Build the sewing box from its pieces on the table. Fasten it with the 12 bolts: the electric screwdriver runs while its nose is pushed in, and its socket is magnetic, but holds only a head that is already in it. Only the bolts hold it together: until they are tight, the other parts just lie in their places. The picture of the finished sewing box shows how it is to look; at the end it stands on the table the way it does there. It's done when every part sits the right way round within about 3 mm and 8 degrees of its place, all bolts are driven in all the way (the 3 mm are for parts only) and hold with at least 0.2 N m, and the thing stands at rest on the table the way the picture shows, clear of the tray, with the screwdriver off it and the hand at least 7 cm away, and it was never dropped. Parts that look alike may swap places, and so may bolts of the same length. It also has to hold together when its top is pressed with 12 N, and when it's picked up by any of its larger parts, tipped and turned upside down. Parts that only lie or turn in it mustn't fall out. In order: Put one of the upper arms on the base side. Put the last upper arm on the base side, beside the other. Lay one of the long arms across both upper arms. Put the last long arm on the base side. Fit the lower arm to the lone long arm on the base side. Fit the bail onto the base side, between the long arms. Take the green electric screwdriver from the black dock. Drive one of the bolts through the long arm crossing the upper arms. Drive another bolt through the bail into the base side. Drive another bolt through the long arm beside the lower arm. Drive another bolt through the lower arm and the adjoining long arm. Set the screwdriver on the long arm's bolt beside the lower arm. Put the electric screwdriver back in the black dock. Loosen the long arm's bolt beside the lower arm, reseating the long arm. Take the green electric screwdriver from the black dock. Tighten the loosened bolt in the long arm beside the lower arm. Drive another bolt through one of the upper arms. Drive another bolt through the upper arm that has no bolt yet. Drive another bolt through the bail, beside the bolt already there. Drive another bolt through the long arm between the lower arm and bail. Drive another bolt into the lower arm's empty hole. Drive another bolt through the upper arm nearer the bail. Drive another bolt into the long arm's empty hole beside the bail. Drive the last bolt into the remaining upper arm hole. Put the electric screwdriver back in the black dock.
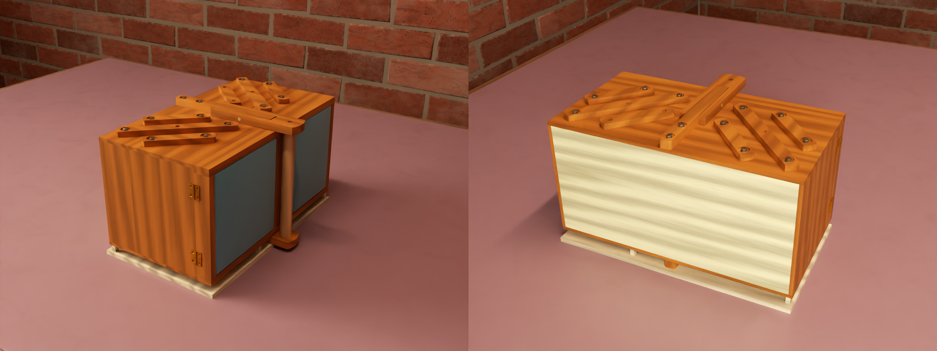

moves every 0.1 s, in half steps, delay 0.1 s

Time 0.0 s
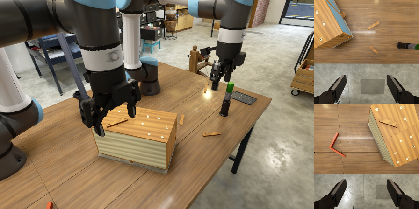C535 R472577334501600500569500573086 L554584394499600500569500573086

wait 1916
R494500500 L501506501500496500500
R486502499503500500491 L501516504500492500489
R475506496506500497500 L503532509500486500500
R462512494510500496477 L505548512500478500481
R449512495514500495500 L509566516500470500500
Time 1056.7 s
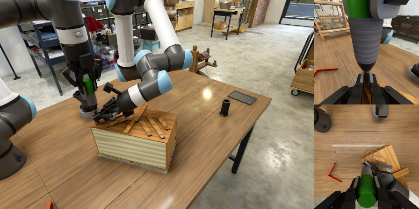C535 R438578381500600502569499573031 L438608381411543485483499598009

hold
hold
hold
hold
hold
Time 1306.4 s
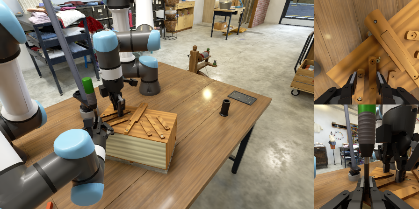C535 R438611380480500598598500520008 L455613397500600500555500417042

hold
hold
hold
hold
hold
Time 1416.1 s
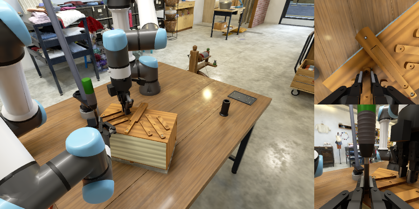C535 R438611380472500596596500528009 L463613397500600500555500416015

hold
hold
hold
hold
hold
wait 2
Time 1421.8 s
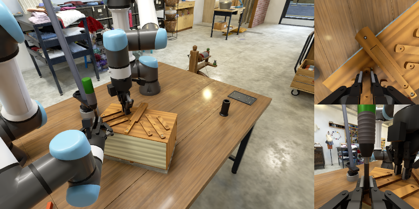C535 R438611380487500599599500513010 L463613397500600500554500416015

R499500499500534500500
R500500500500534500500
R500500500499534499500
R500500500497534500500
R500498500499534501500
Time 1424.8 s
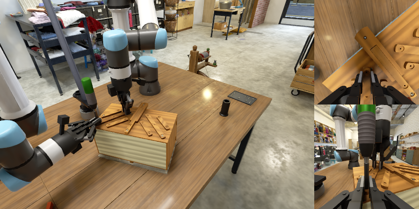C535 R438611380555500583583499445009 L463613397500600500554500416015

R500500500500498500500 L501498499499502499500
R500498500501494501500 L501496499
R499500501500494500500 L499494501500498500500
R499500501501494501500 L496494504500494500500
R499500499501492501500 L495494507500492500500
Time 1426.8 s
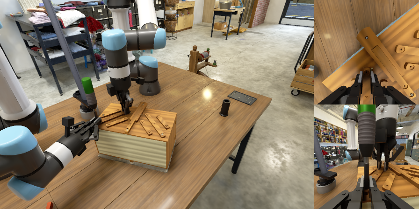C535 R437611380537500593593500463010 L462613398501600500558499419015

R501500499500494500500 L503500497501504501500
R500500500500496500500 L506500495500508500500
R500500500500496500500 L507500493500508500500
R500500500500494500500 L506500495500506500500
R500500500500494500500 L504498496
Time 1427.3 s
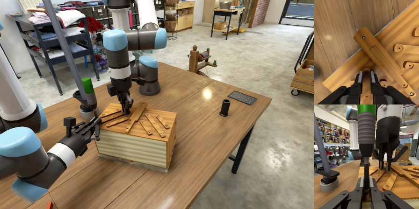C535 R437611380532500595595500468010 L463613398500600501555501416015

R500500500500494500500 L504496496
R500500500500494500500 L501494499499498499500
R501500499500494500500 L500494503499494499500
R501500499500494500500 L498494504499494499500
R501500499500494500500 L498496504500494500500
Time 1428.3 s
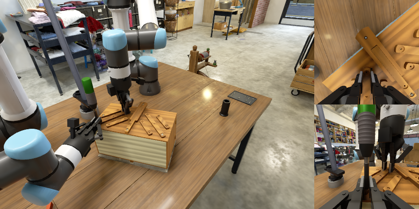C535 R438611380521500598598500479010 L463613398500600500556500417015

R501500499500494500500 L505500493
R501500499500494500500 L505498493499504499500
R501500499500496500500 L504494496499502499500
R501500501500494500500 L500494500499498499500
R500500500500494500500 L498494504499494499500
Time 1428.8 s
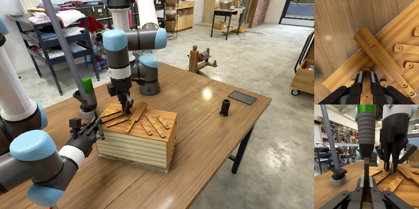C535 R438611380516500599599500484009 L463613397500600501554500416015

R500500500500494500500 L497494506500492500500
R500500500500494500500 L497496506500494500500
R500500500500494500500 L497498503500496500500
R500500500500494500500 L499500501
R500500500500496497500 L503500497500504500500
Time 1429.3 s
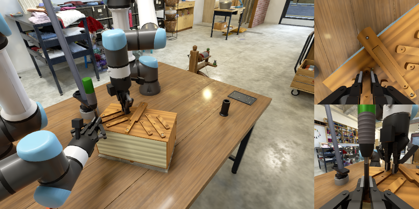C535 R438611380509500600600500491009 L462613398501600500558500418015

R500500500499496499500 L505500493500508500500
R500500500499494499500 L506500492500508500500
R501500501501494499500 L503500494500506500500
R501502501501494499500 L503498494
R501502501500494500500 L502494496500502500500
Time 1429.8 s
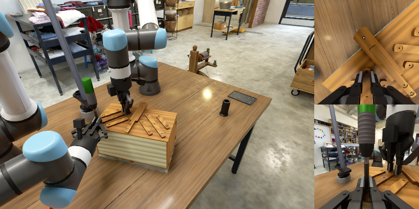C535 R438611380504500600600500496008 L463613397500600500554500416015

R500500500499494499500 L500494500500498500500
R500500500499494501500 L497494503499494499500
R500500500500494500500 L496494504500492500500
R500500500500496500500 L497496506500494500500
R500500500500496500500 L497498503500496500500
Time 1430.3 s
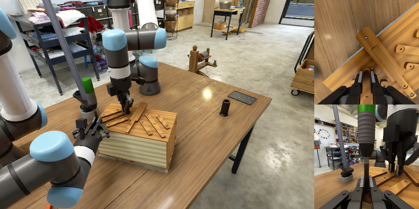C535 R438611380499500600600500501010 L463613398500600500557500418015

R500500500500494500500 L499500501
R500500500500494500500 L501502499500504500500
R500500500500494500500 L503502494500508500500
R500500500500494500500 L506502492500508500500
R500498500500494500500 L505502493500506500500
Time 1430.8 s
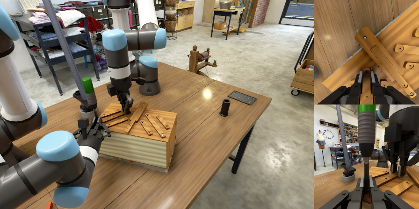C535 R438611380493500600600500507010 L463613398501600500555500416015

R500500500500494500500 L502498496
R500500500500494500500 L503496497
R500500500500494500500 L500496500500498500500
R500498500500494500500 L497496503500494500500
R500498500500494500500 L496496504500492500500
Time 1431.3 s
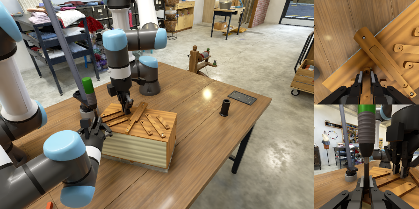C535 R438611380487500599599500513010 L463613398500600500556500417015

R500498500500494500500 L496496504500494500500
R500498500500494500500 L497498503500496500500
R500498500500494500500 L500500500
R500498500500494500500 L500500497500504500500
R500498500500494500500 L503500494500508500500
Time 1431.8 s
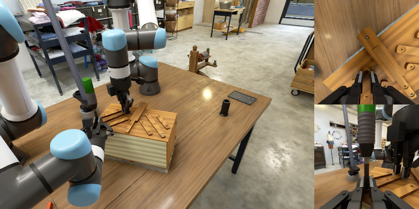C535 R438611380482501598598500518010 L462613398500600500557500418015

R500500500501494499500 L505500493500508500500
R500500500501494499500 L503500494500506500500
R500500500500494500500 L502498496
R500500500500494500500 L502496496
R500500500500494500500 L500494500499498501500
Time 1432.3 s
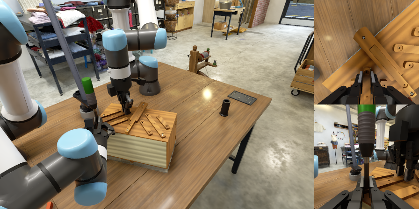C535 R438611380477500597597500523010 L463613397500600501554500416015

R500500500500494500500 L498496504499494501500
R501500501500494500500 L498498504
R500500500500494500500 L500500500501500499500
hold
hold
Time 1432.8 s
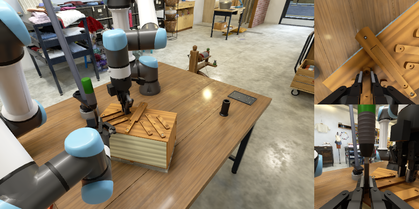C535 R438611380472500596596499528009 L463613398500600500556500417015

hold
hold
hold
hold
hold
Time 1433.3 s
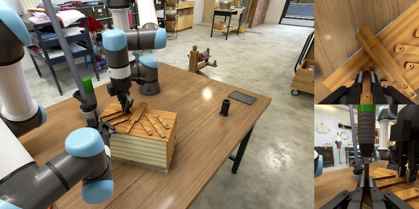C535 R438611380472500596596500528008 L463613398500600501556500417015

hold
hold
L501500499
L501500499499502499500
L503500497
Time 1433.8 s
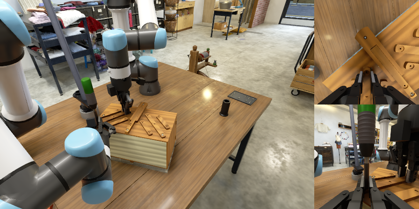C535 R438611380472500596596500528009 L463613398500600501556500417015

L503500497500504500500
R500500500 L503500497
L503500497500502500500
hold
hold
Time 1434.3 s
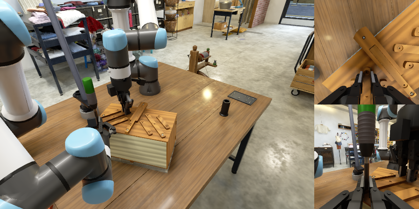C535 R438611380472500596596500528009 L463613397500600501555501416015

hold
hold
hold
hold
hold
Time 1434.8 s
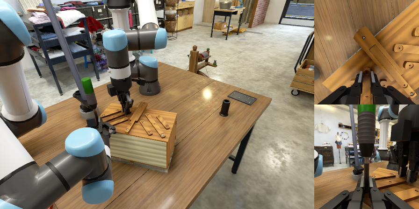C535 R438611380472500596596500528009 L463613397500600501555501416015

hold
hold
hold
hold
hold
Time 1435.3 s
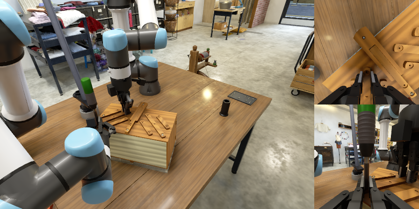C535 R438611380472500596596499528009 L463613397500600501555501416015

L501500499499500499500
L500500500
L499500501499498499500
L498500504500496500500
L498500504500496500500
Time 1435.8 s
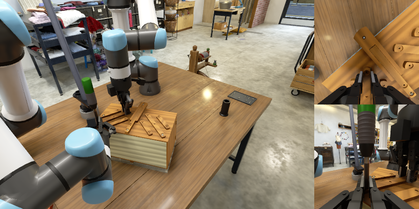C535 R438611380472500596596500528009 L463613397501600500555500417015

L497500506500496500500
L498500504500496500500
L498500504
hold
hold
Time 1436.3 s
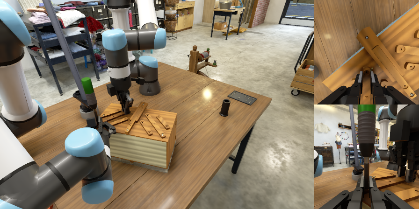C535 R438611380472500596596499528009 L462613398500600500557500418015

hold
hold
hold
hold
hold
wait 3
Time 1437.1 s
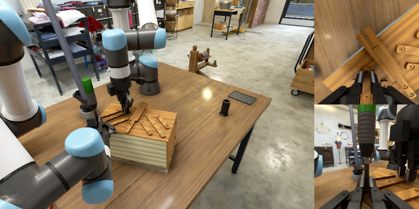C535 R438611380472500596596500528009 L462613398501600500557500418015

hold
hold
L500500500500502500500
L501500499
L501500499500504500500
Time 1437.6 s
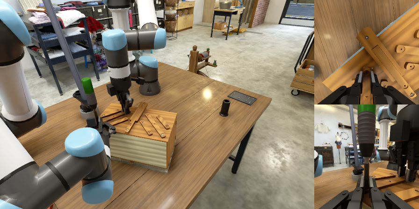C535 R438611380472500596596500528009 L462613398501600500557500418015

L503500497
L503500497500504500500
L503500497500504500500
L503500497500504500500
hold
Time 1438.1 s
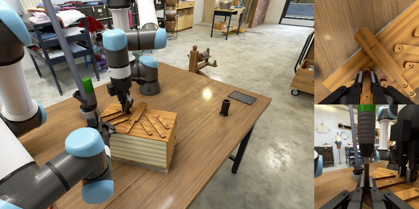C535 R438611380472500596596500528009 L463613397500600500555500416015

hold
hold
hold
hold
hold
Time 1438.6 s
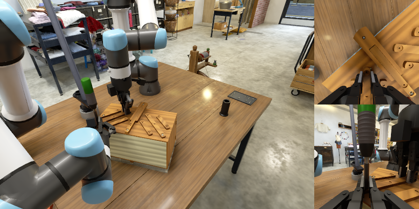C535 R438611380472500596596499528009 L463613397500600500555500416015

hold
hold
hold
hold
hold
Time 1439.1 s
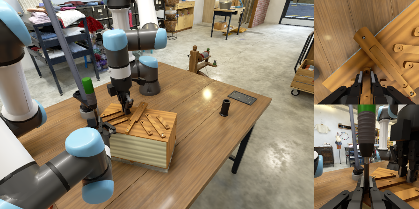C535 R438611380472500596596500528009 L463613397500600500555500416015

hold
hold
hold
hold
hold
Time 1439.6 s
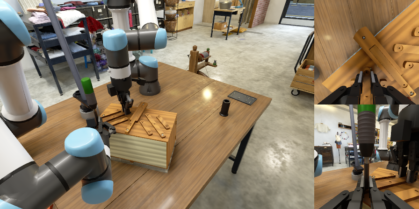C535 R438611380472500596596499528009 L463613397500600500555500416015

hold
hold
hold
hold
hold
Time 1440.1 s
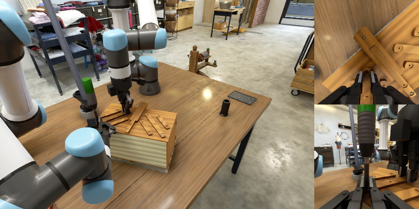C535 R438611380472500596596499528009 L463613397500600500555500416015

hold
hold
hold
hold
hold
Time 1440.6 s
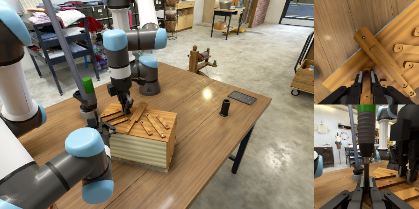C535 R438611380472500596596500528009 L463613397500600500554500416015

hold
hold
hold
hold
hold
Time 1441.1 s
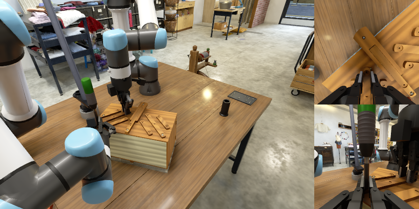C535 R438611380472500596596499528009 L463613397500600500554500416015

hold
hold
hold
hold
hold
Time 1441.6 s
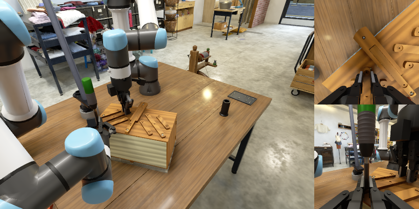C535 R438611380472500596596499528009 L463613397500600500554500416015

hold
hold
hold
hold
hold
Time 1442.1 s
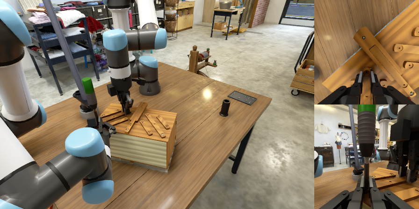C535 R438611380472500596596500528009 L463613397500600500554500416015

hold
hold
hold
hold
hold
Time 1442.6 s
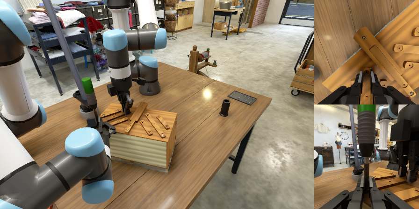C535 R438611380472500596596500528009 L463613397500600500554500416015

hold
hold
hold
hold
hold
hold
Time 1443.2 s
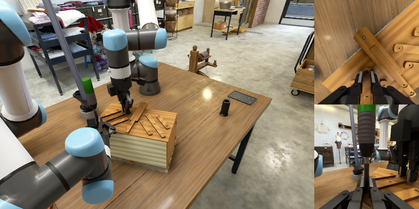C535 R438611380472500596596500528009 L463613397500600500554500416015

hold
hold
hold
hold
hold
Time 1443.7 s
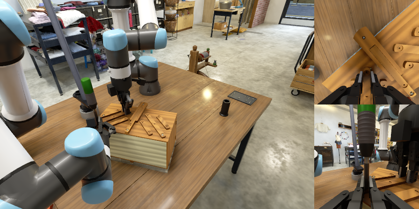C535 R438611380472500596596499528009 L463613397500600500554500416015

hold
hold
hold
hold
hold
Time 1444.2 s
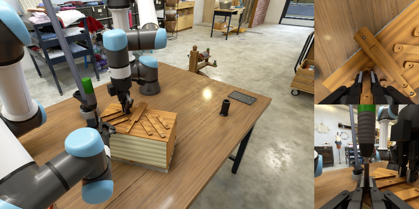C535 R438611380472500596596500528009 L463613397500600500554500416015

hold
hold
hold
hold
hold
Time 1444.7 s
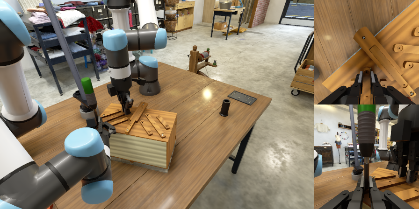C535 R438611380472500596596500528009 L463613397500600500554500416015

hold
hold
hold
hold
hold
